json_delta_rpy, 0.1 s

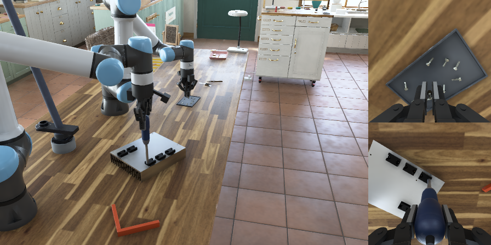R 423 -107 235, 0 -2 -100, 0 -100 2, 34. L 419 627 53, 2 -4 -100, 74 67 -1, 6. Camera 802 -1122 781, -20 87 -46, 97 22 0

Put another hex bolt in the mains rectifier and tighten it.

{"right": {"position": {"x": 0.0, "y": -0.5, "z": -0.2}, "grip": 0.28}, "left": {"position": {"x": 0.8, "y": -20.3, "z": 3.9}, "rotation": {"roll": -0.8, "pitch": 2.2, "yaw": 2.2}}}
